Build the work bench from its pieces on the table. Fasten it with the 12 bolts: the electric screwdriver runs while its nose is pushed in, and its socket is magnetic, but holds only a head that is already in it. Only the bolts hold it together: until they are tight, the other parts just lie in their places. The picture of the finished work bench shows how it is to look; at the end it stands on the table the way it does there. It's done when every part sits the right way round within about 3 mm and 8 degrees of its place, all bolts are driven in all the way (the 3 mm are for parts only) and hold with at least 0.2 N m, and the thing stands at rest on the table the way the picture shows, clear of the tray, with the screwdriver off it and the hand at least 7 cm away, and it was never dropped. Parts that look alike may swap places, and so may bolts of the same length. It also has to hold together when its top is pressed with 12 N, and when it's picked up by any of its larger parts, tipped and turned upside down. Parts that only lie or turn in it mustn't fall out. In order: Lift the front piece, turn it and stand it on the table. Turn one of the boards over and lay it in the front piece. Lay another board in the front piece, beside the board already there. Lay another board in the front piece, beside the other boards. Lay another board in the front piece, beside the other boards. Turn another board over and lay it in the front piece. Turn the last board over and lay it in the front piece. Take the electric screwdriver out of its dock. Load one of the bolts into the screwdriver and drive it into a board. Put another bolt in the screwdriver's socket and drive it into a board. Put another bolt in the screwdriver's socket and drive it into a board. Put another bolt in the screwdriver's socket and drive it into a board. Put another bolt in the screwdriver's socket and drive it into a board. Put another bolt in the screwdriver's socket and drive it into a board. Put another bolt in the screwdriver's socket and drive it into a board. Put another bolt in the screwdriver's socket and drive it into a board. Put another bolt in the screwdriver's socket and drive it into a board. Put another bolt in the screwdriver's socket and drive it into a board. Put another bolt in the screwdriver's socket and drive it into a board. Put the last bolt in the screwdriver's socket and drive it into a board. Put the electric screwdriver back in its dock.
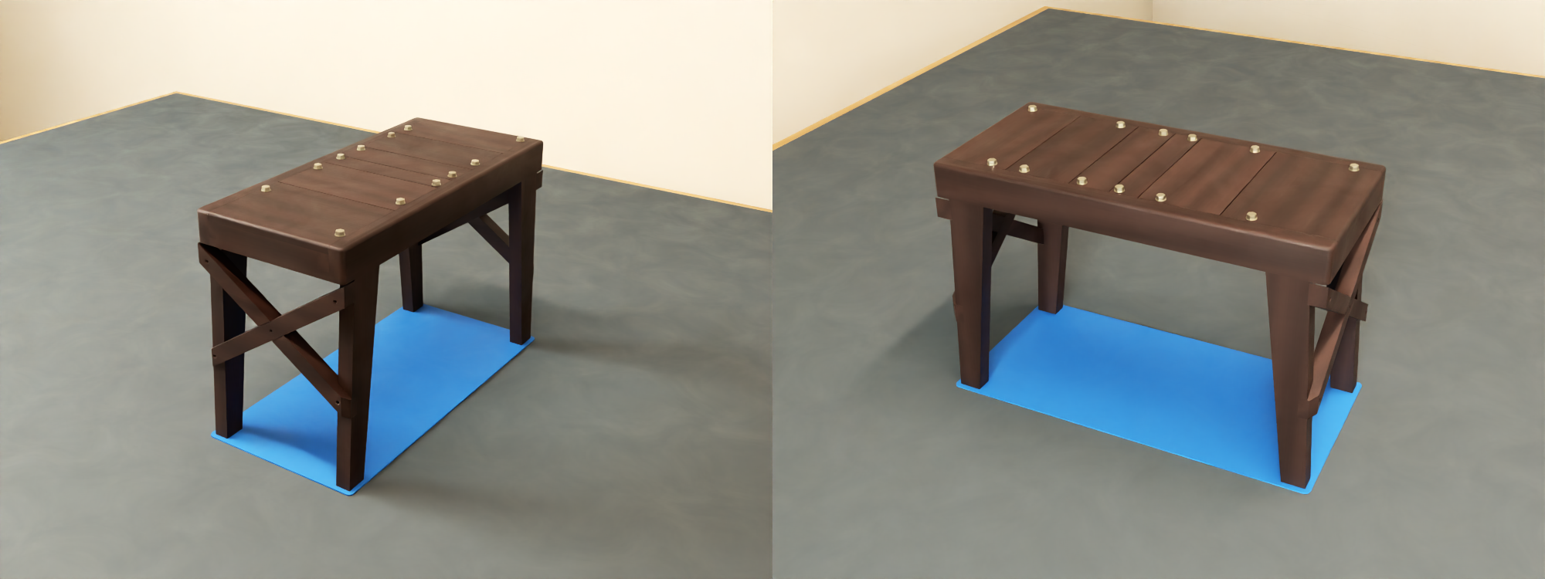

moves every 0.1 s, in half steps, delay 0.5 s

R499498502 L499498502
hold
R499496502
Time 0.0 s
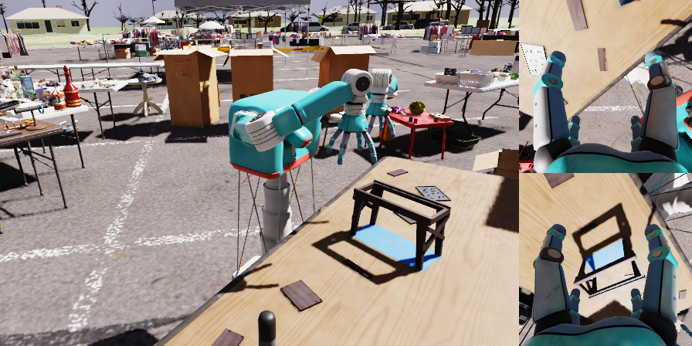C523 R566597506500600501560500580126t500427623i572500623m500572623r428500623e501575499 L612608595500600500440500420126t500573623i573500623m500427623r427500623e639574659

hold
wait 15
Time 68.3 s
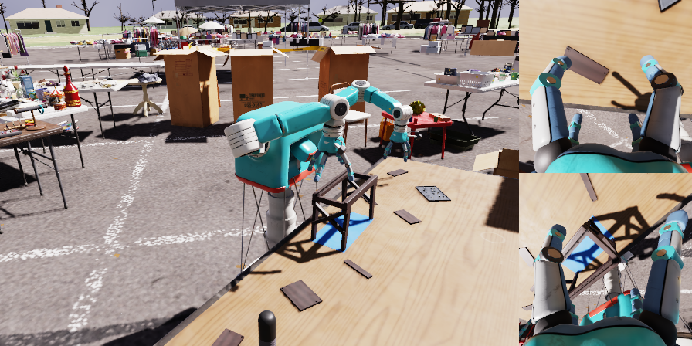C523 R553616516499600500420499560126t500428623i592500612m500572624r408500612e486579495 L668662672500600500533500406119t500567623i566500623m500434624r434500624e630589731

L502514504
L499504502
hold
hold
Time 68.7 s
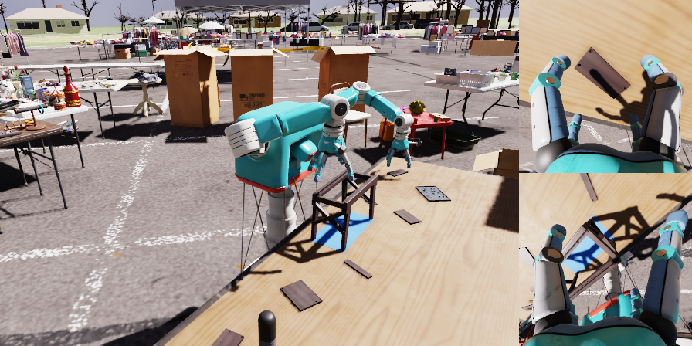C523 R553616516499600500420499560126t500428623i592500612m500572624r408500612e486579495 L673673679500600500549500413120t500567623i566500623m500434623r434500623e630592731

hold
hold
hold
hold
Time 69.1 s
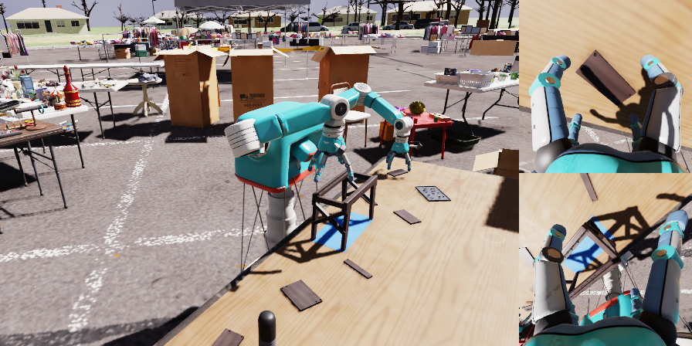C523 R553617516499600500420499560126t500428623i592500612m500572624r408500612e486579495 L673676680500600500551500414120t500567623i566500623m500434623r434500623e631593731

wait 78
L500494500
L500488500
L500476500
L497462500
L497448500
L499432502
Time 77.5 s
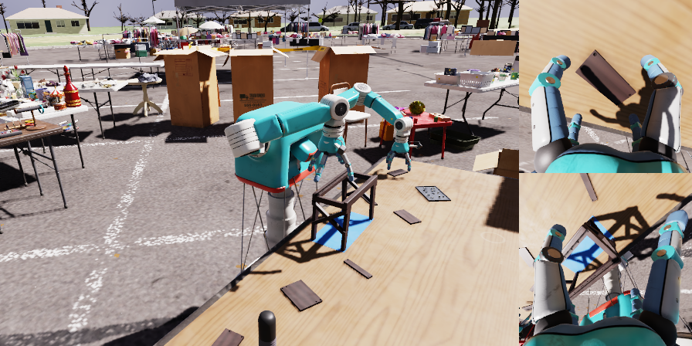C523 R553617516499600500420499560126t500428623i592500612m500572624r408500612e486579495 L673675680500600500551500414120t500567623i566500623m500434623r434500623e631592731

L499420502
L499416502
L500420500
L500432500
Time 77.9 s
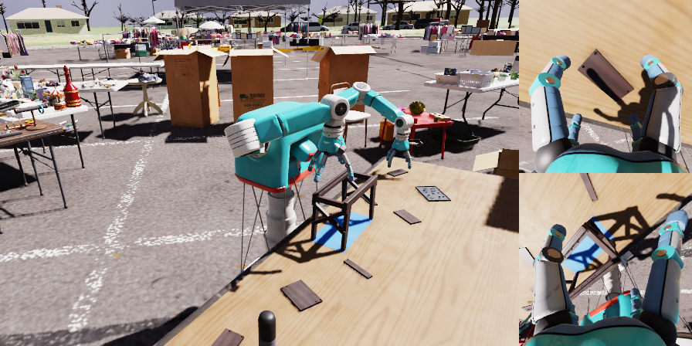C523 R553617516499600500420499560126t500428623i592500612m500572624r408500612e486579495 L673670679500600500551500414120t500567623i566500623m500434623r434500623e629590732

L499446502
L499462502
L500476500
hold
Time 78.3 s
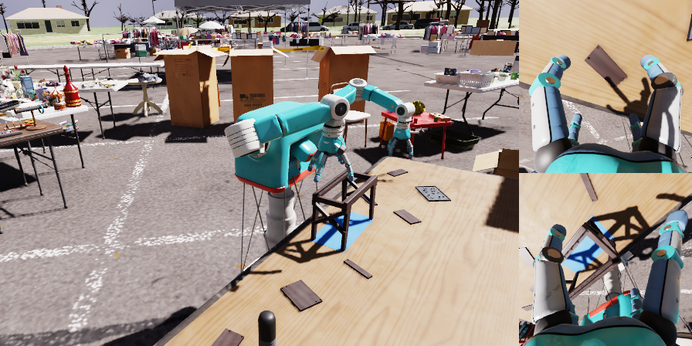C523 R553616516499600500420499560126t500428623i592500612m500572624r408500612e486579495 L673653680500600500551500414120t500567623i567500623m500434623r434500623e626586733

hold
hold
hold
hold
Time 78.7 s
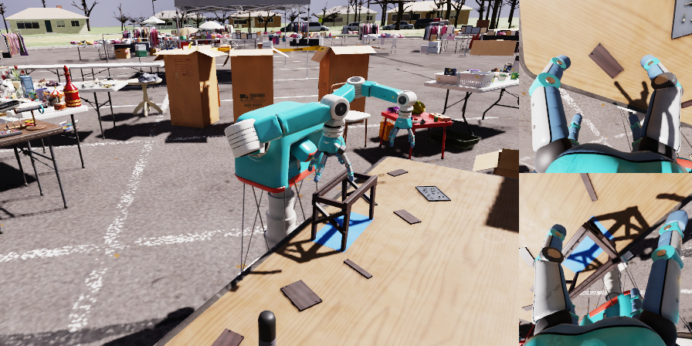C523 R553617516499600500420499560126t500428623i592500612m500572624r408500612e486579495 L673644680500600500551500414120t500567623i567500623m500434623r434500623e625584734

hold
L499496502
hold
hold
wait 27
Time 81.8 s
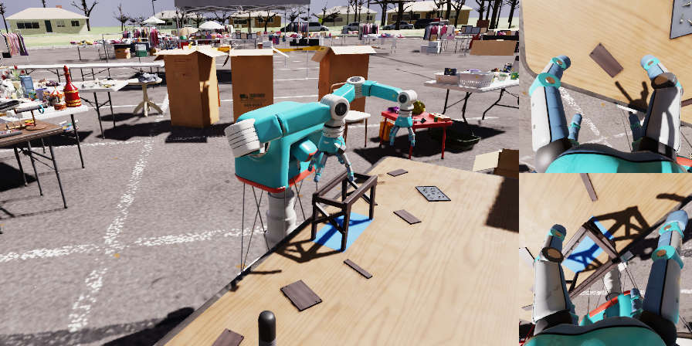C523 R553617516499600500420499560126t500428623i592500612m500572624r408500612e486579495 L673643680500600500551500414120t500567623i567500623m500434623r434500623e625584734

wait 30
L500504500
L498512499
L497526500
L500540500
L498558499
L498570499
L498578499500502497500
L500576497e515518489
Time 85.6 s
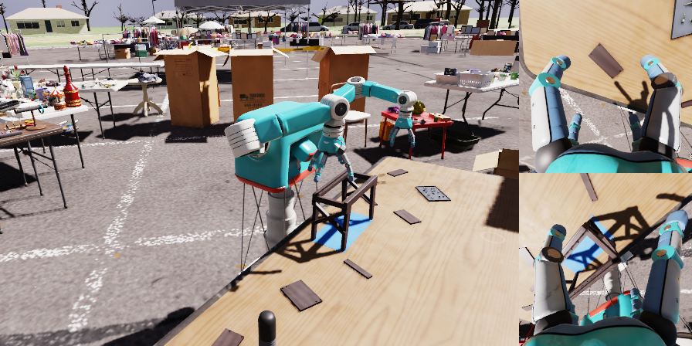C523 R553617516499600500420499560126t500428623i592500612m500572624r408500612e486579495 L673646679500600500551500414120t500567623i567500623m500434623r434500623e625585734

L500564500
L500548500500500500500
L497534500
L498522499
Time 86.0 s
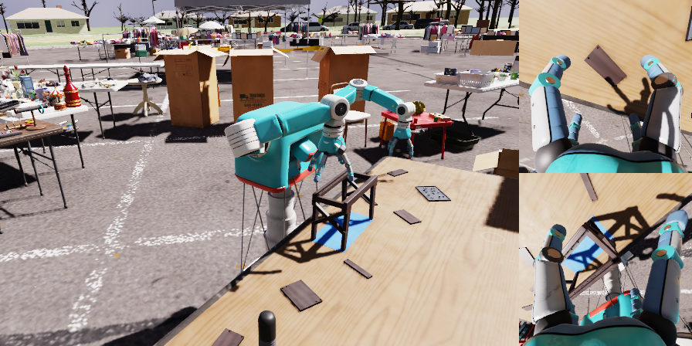C523 R553617516499600500420499560126t500428623i592500612m500572624r408500612e486579495 L673662679500600500550500413120t500567623i567500623m500433623r434500623e628588732

hold
L499500502
L499496502
hold
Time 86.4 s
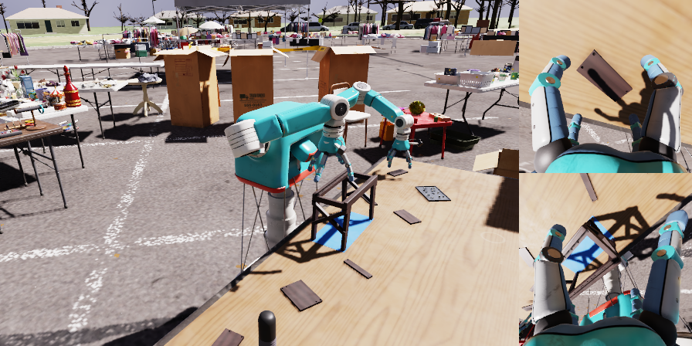C523 R553616516499600500420499560126t500428623i592500612m500572624r408500612e486579495 L673674679500600500550500413120t500567623i567500623m500433623r434500623e631592730

hold
hold
hold
hold
hold
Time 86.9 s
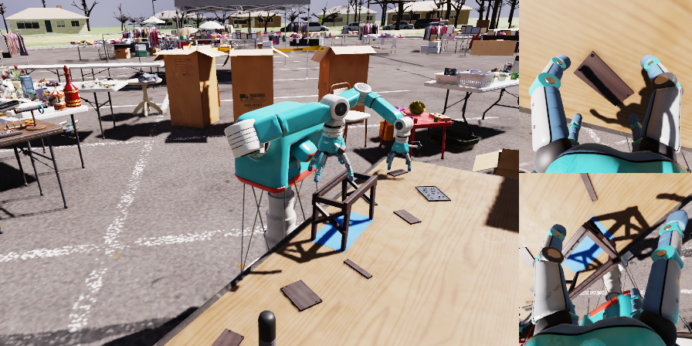C523 R553617516499600500420499560126t500428623i592500612m500572624r408500612e486579495 L673675679500600500550500413120t500567623i567500623m500433623r434500623e631592730

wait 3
L500502500
L500508500
L498516499
L497520500
L499522502
L500520500
L500516500
L499512502
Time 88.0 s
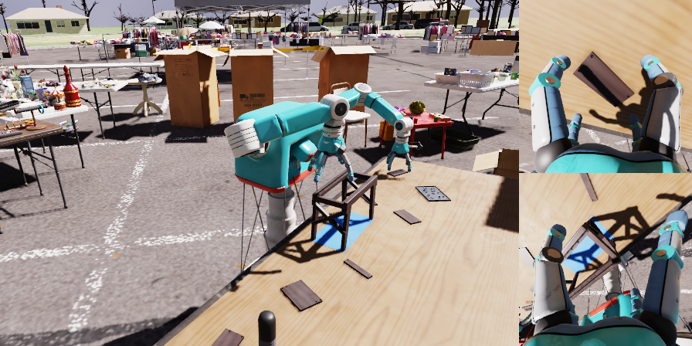C523 R553617516499600500420499560126t500428623i592500612m500572624r408500612e486579495 L674677679500600500550500413120t500567623i567500623m500433623r434500623e632593730

L499506502
L499502502
hold
hold
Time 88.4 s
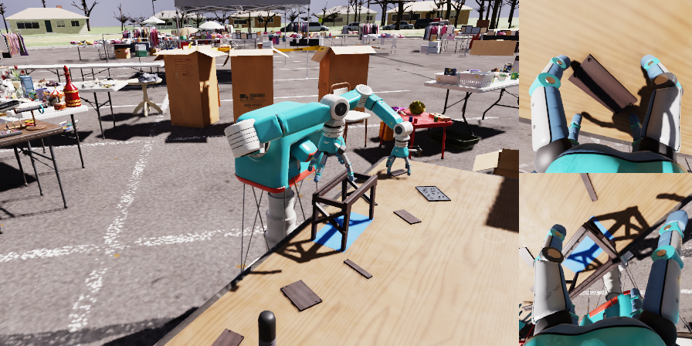C523 R553617516499600500420499560126t500428623i592500612m500572624r408500612e486579495 L673682678500600500550500413120t500567623i567500623m500433623r434500623e633596729

R500498500
hold
hold
R499496502 Lt500491500i493500500m500507500r507500500
L500494500t500487500i488500500m500512500r512500500
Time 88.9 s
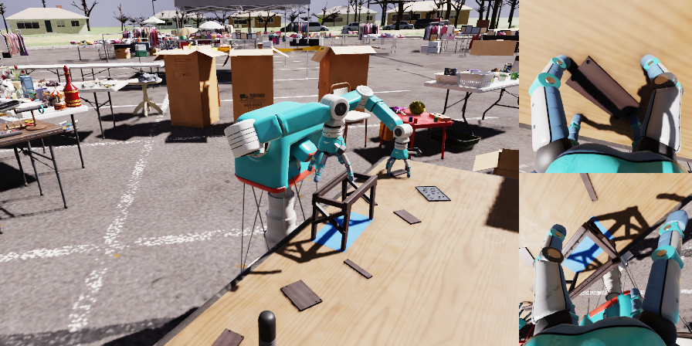C523 R553617516499600500420499560126t500428623i592500612m500572624r408500612e486579495 L673684679500600500550500413120t500567623i567500623m500433623r433500623e633596729

L500490500i488500500m500512500r512500500
Lt500492500i488500500m500512500r512500500
Lt500496500i501500500m500510500r501500500
Lt500497500i501500500m500505500r499500500
Lt500496500i502500500m500505500
Lt500501500i498500500m500502500r503500500
Lt500501501i491500501m500508500r510500501
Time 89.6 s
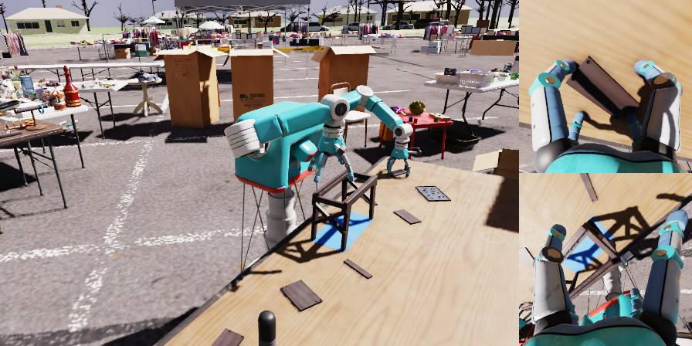C523 R553617516499600500420499560126t500428623i592500612m500572624r408500612e486579495 L674683679500600500550500413097t500555623i557500623m500444623r443500623e633596729

Lt500501501i489500501m500509500r512500501
Lt500497500i487500500m500510499r513500500
L499498502t500496499
Lt500494499i488500499m500505499r513500499
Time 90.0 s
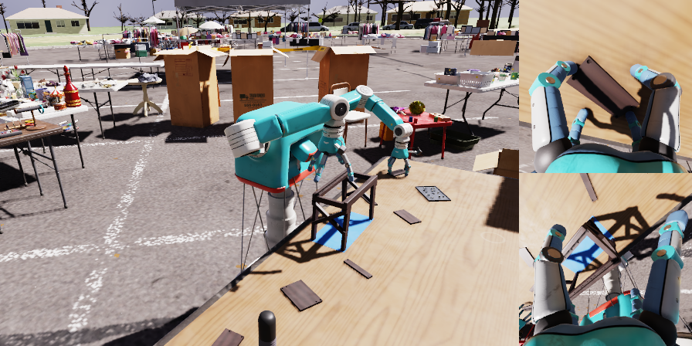C523 R553617516499600500420499560126t500428623i592500612m500572624r408500612e486579495 L674683679500600500550500413085t500551623i557500623m500452623r443500623e633596729

Lt500494499i488500499m500507499r513500499
Lt500494500i486500499m500507499r515500499
Lt500501500i496500500m500489501r504500500
hold
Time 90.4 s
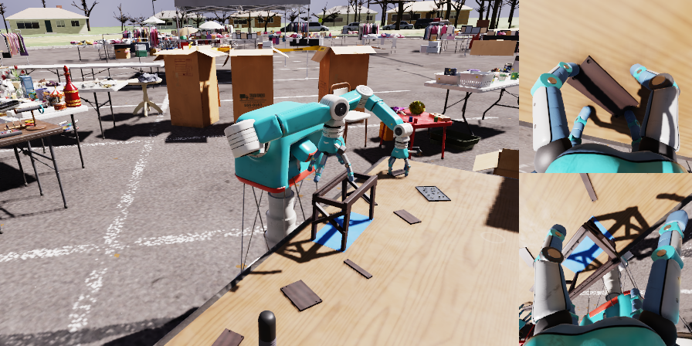C523 R553617516499600500420499560126t500428623i592500612m500572624r408500612e486579495 L674682678500600500550500413076t500550624i550500623m500461623r450500623e633596729

Lt500503500i495500500r505500500
L499500502i494500500r506500500
L499498502r507500500
L499492502i493500500
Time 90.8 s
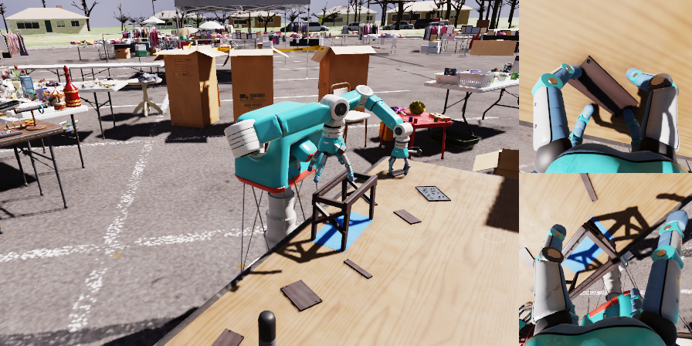C523 R553617516499600500420499560126t500428623i592500612m500572624r408500612e486579495 L674682678500600500550500413062t500544623i550500623m500467622r450500623e633596729

L499484502i492500500r508500500
L497476500r509500500
L497472500i491500500
L499476502i490500500r510500500
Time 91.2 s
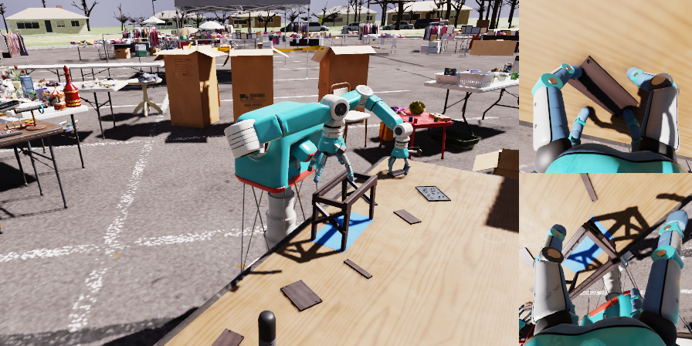C523 R553617516499600500420499560126t500428623i592500612m500572624r408500612e486579495 L674682678500600500550500413079t500546623i550500623m500454623r450500623e633596729

L502482501r511500500
L500490500i489500500
Li488500499r512500500
Lr512500500
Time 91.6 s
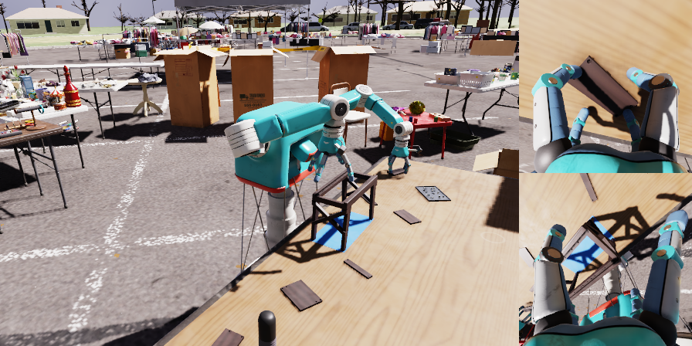C523 R553617516499600500420499560126t500428623i592500612m500572624r408500612e486579495 L673679679500600500550500413079t500546623i550500623m500454623r450500623e632594730

L499496502i487500499r513500499
Li486500499r514500499
Lr515500499
Li485500499
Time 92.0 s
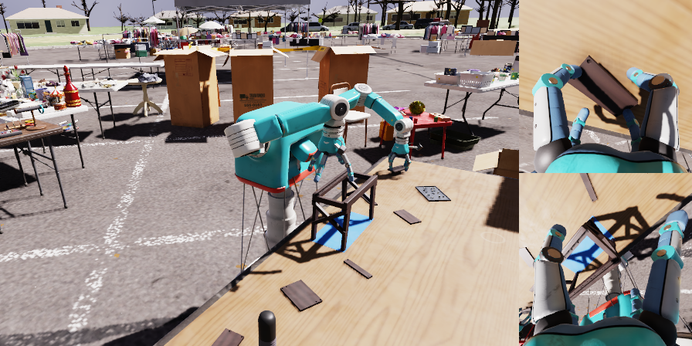C523 R553617516499600500420499560126t500428623i592500612m500572624r408500612e486579495 L674677679500600500550500413079t500546623i550500623m500454623r450500623e631593730

Lr516500499
Li484500498
Lr517500498
Li483500498r518500498
Li482500498
Lr519500497
Li481500498r520500497
Li480500498
Lr521500497
Li479500497
Lr522500497
Li478500497
Li477500497r523500496
Lr524500496
Li476500497
Li475500496r525500496
hold
Li474500496r526500495
Lr527500495
Li473500495
Li472500495r528500494
hold
Li471500495r529500494
Li471500494
Li470500494r530500494
Li469500494r530500493
Lr531500493
Li468500493
Lr532500493
Li467500492r533500492
hold
Li466500492
Ri503500498r497500498 Lr534500492
Ri499500501m500501499r502500501 Li465500491r535500491
Ri490500507r510500507 Li464500491
Ri483500511r517500511
Ri482500510r517500510 Lr536500491
Li463500491
hold
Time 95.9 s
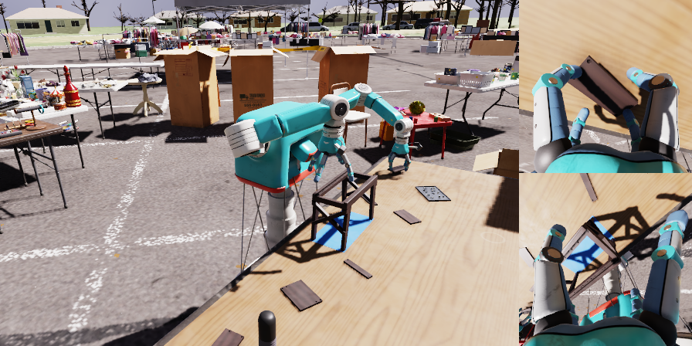C523 R553617516499600500420499560126t500428623i593500612m500572624r407500611e486579495 L673677679500600500550500413079t500546623i550500623m500454623r450500623e631593730

Li462500490
Lr537500490
Ri499500500m500499500r501500500
R502494504500496500500 L496492495500502500500i461500490r538500490
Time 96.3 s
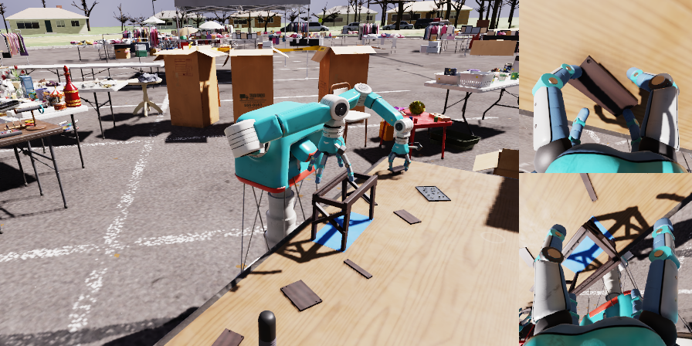C523 R553617516499600500420499560126t500428623i577500622m500573623r423500622e486579495 L673677679500600500550500413079t500546623i550500623m500454623r450500623e631593730

R509490509501490498500t500501500i498500500m500499500r502500500 L493488490500504500500
R519484519502480497500i499500500 L487478481498506499500
R527478527504470495500i498500500m500498500 L478470469497510500500i460500490r539500490
R537470537506458492500t500503501i495500502m500494502r504500502 L471458459499514502500
R547464544508450489500t500507502i489500503m500488503r510500503 L466450448499518502500
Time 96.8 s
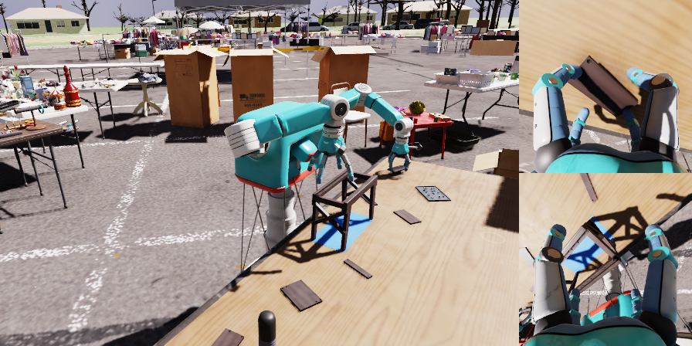C523 R553616517499600500419499559126t500428623i572500623m500572623r427500623e486579495 L673676678500600500549500413079t500546623i550500623m500454623r450500623e631593730

R549462548512446484500t500513503i481500504m500481504r519500504 L461444442496520502500i459500489r540500489
R548462550516446477500t500516503i475500503m500475503r525500503e532500504 L459442438495520504500e510488483
R546466546520448473500t500516501i476500501m500476501r524500501 L459442438494520505500
R544468542522452466500t500510500i485500500m500485500r515500500 L459442438491522506500
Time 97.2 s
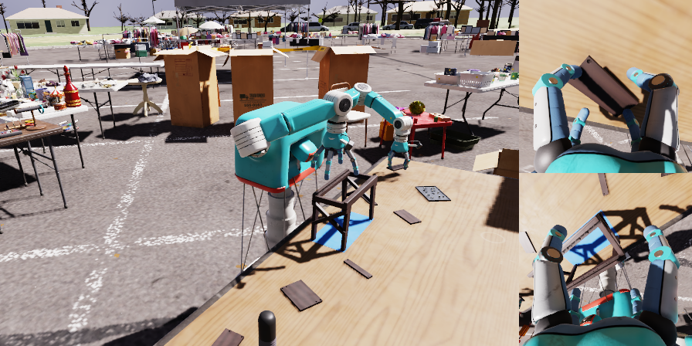C523 R559612522503600504408501540126t500429624i570500624m500570623r429500624e493579495 L669671672500600499543499410079t500547623i550500623m500454623r450500623e632592729

R541470539523456462500t500487496i521500496m500521496r480500495 L460444439491522506500
R536470536523460458500 L462444440490520507500
R535474533526464454500i523500496 L462444443487518508500
R534476532527466453500t500494499 L463448446485518507500
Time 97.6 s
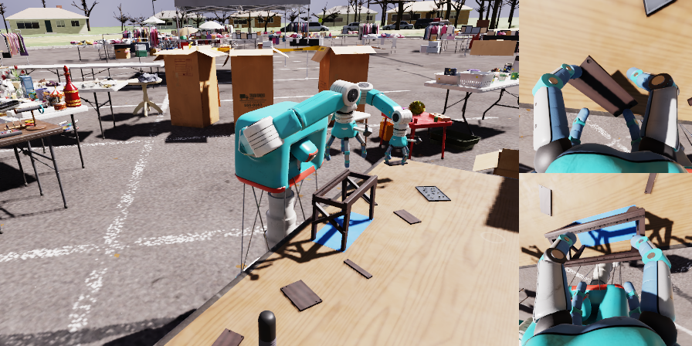C523 R570605533514597518401514502087t500446627i546500627m500546627r453500628e501579496 L661659658497600496529497404079t500547623i550500623m500454623r450500623e634590726

R531476532526470450500r496500499 L465454450485518507500
R529478531526476447500 L468456452485516507500
R529480528526480447500 L470456456485514507500
R527482527527482446500t500501500 L472458457485514507500
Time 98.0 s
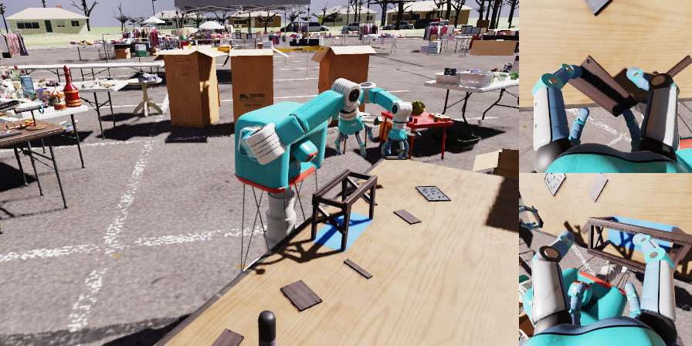C523 R579599542533584543413545478115t500435623i563500625m500563624r437500624e502586494 L653647645492599488514490402079t500547623i550500623m500454623r450500623e637589721

R526482526527484443500 L474462461485512507500e507492483
R526484526527488443500 L474464461484512508500
R526486529525492449500 L474464464483512507500
R526488529522496456500 L474466464483512507500
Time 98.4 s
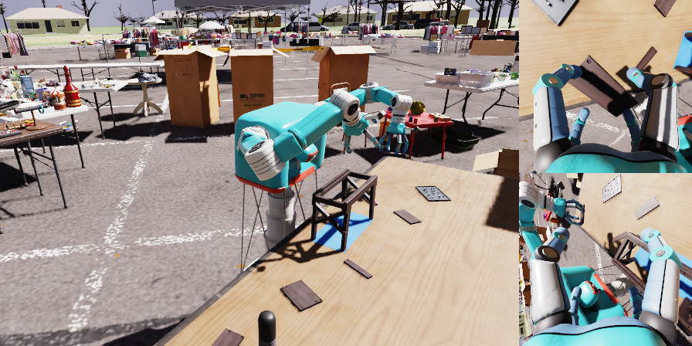C523 R587594549550557565442578476121t500432623i567500623m500567623r433500623e500598491 L645638634485597479502479402079t500547623i550500623m500454623r450500623e640589716

R523488526517498466500 L476466465484510505500
R518490526512498477500 L478466466484510505500
R514492522507498488500 L478468469483510507500
R509496514 L480470470484510508500
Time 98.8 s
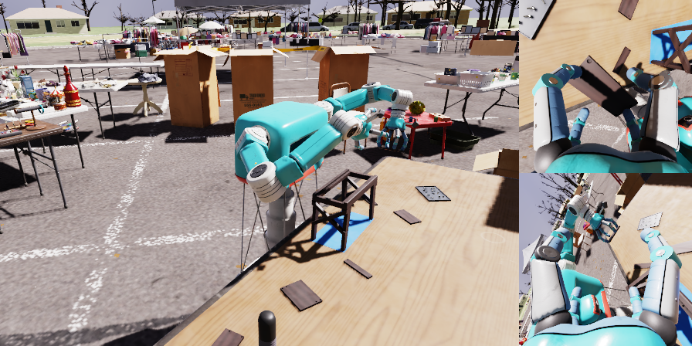C523 R593591555559520578480598490120t500433623i567500623m500567623r433500623e503617492 L640631625478593470495468405079t500547623i550500623m500454623r450500623e642588713

R504498508501500498500 L481472471484508505500
L480472473484508505500
L479472475483508507500
L482474474483508507500
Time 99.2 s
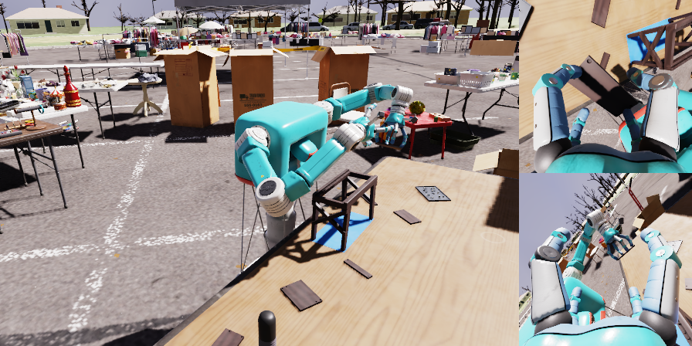C523 R597589560560501580499600500120t500433623i567500623m500567623r433500623e508627495 L635624617471587461489456411079t500547623i550500623m500454623r450500623e643589709

L482474474484506505500
L482474474484506505500
L482476477484506505500
L483476475481506506500e502502494
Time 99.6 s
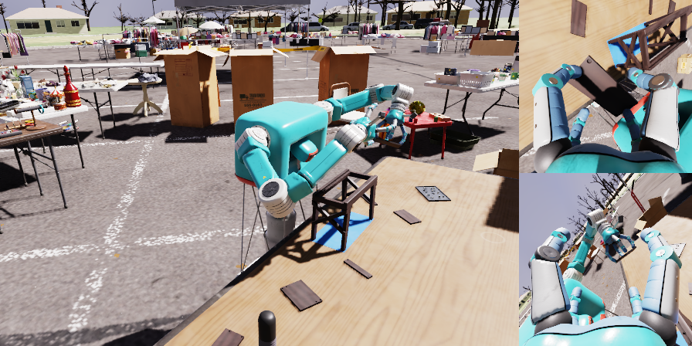C523 R598589561560500580500600500120t500433623i567500623m500567623r433500623e509627496 L631618610464580452486445418079t500547623i550500623m500454623r450500623e644590707

L482476477481506506500
L484474478484506505500
L484476478484504505500
L484478478483504507500
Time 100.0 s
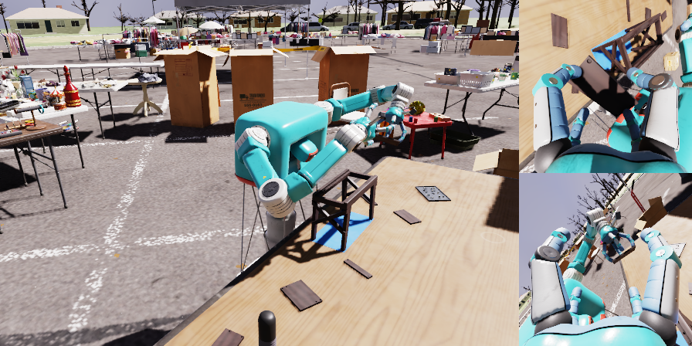C523 R598589561560500580499600500120t500433623i567500623m500567623r433500623e509627496 L627613604459572445485435426079t500547623i550500623m500454623r450500623e646592704

L483480480481504506500
L485480479482504504500
L485478479484504505500
L485478479484504505500
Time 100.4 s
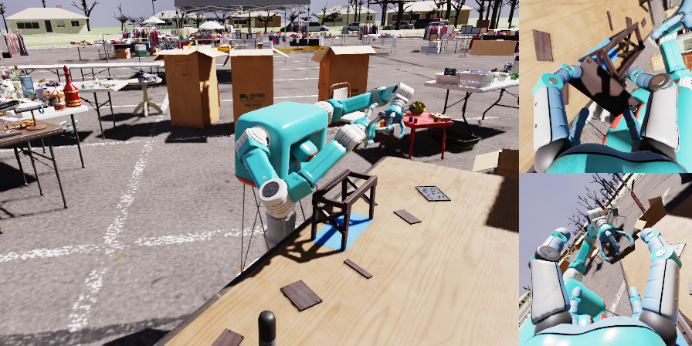C523 R598589561560500580499600500120t500433623i567500623m500567623r433500623e509627495 L624609599454563438485425436079t500547623i550500623m500454623r450500623e646593703

L485480479482504504500
L484480481481504506500
L486478482483504507500
L486480482484502505500
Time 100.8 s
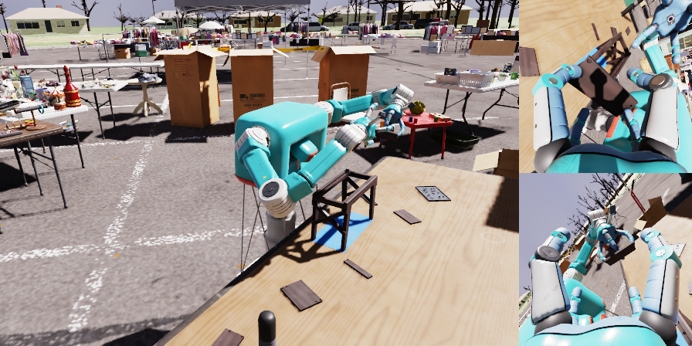C523 R598589561560500580499600500120t500433623i567500623m500567623r433500623e509627495 L621604594449552432486416447079t500547623i550500623m500454623r450500623e647596700

L486480482482502504500
L486482482484502505500
L486482482484502505500
L487480483484502505500
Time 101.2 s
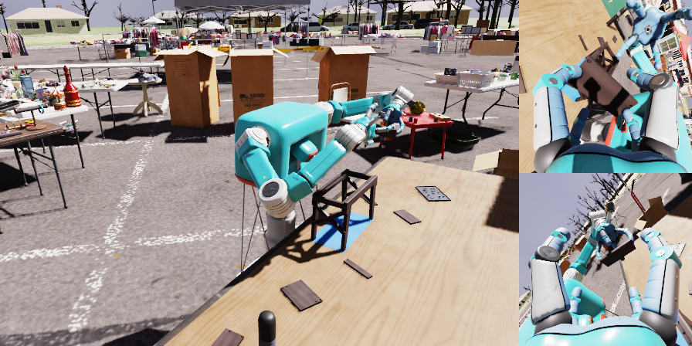C523 R598589561560500580499600500120t500433623i567500623m500567623r433500623e509627495 L618601589445541427488410459079t500547623i550500623m500454623r450500623e649599698

L487482483484502505500
L487482483484500505500
L486482482482500504500
L487482483482502504500
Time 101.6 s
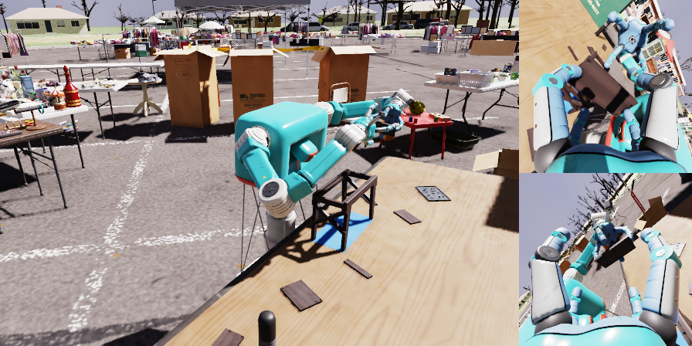C523 R598589561560500580499600500120t500433623i567500623m500567623r433500623e509627495 L615597585443529423491405470079t500547623i550500623m500454623r450500623e649603695

L487484483484502505500
L487484483484500505500
L485484484485500507500
L481484481486500505500
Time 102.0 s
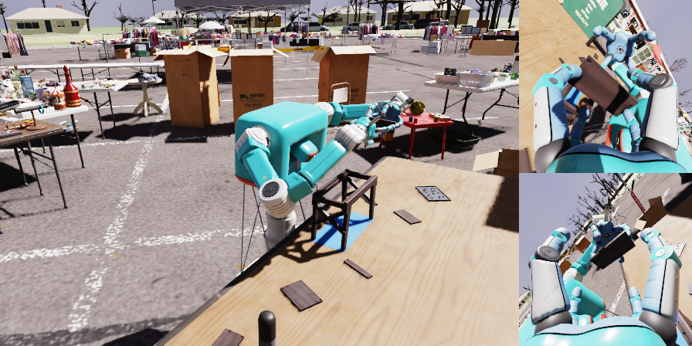C523 R598589561560500580499600500120t500433623i567500623m500567623r433500623e509627495 L613593581441517421495402483079t500547623i550500623m500454623r450500623e650608691

L483488480490500503500
L483490480493500502500
L486492485
L490496490
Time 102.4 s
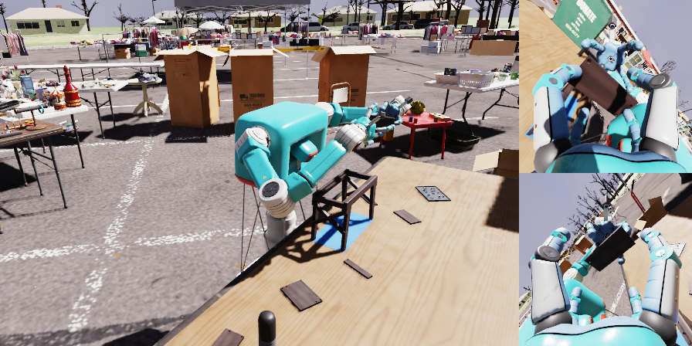C523 R598589561560500580499600500120t500433623i567500623m500567623r433500623e509627495 L610590577440505420499400495079t500547623i550500623m500454623r450500623e650614687

L494498495
hold
L497496500
hold
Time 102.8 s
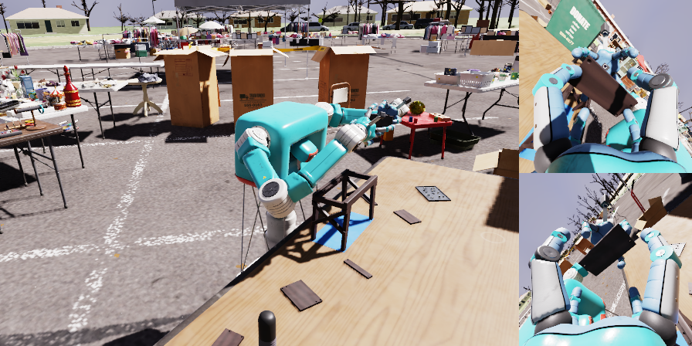C523 R598589561560500580499600500120t500433623i567500623m500567623r433500623e509627495 L607589573440500420501400500079t500547623i550500623m500454623r450500623e651615682

hold
hold
hold
hold
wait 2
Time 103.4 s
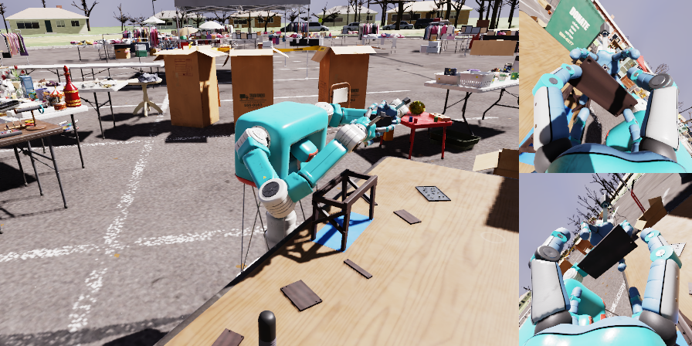C523 R598589561560500580499600500120t500433623i567500623m500567623r433500623e509627495 L606589572440500420501400500079t500547623i550500623m500454623r450500623e651615681

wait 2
R500496503
R502494507
R508494513
R513496519
R515496521499500502500
R513494519
R509496514
R506496509
R501496506
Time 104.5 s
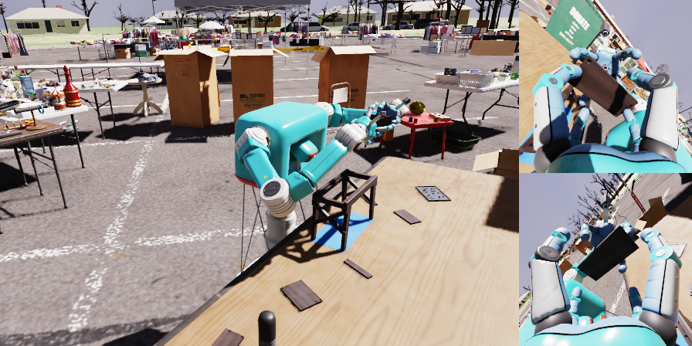C523 R599589563560500580499600500120t500433623i567500623m500567623r433500623e511626496 L606589572440500420501400500079t500547623i550500623m500454623r450500623e651615681

hold
hold
hold
hold
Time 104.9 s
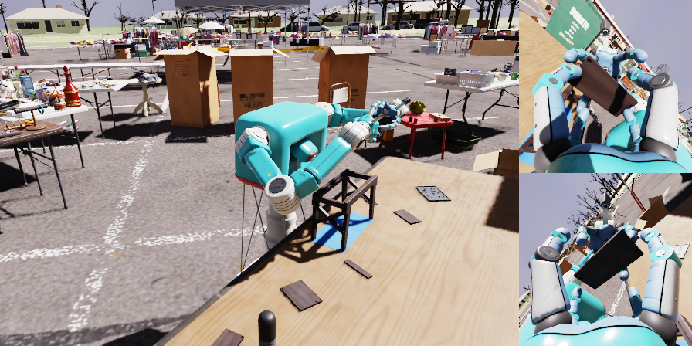C523 R602589566560501580499600500120t500433623i567500623m500567623r433500623e514625496 L606589572440500420501400500079t500547623i550500623m500454623r450500623e651615681

Rt500505500i495500500m500495500r505500500
Rt500512500i488500500m500488500r512500500
Rr512500500
Rt500508500i489500500m500489500r512500500
Rt500505500i489500500m500489500r511500500
Rt500504500i501500500m500495500r499500500
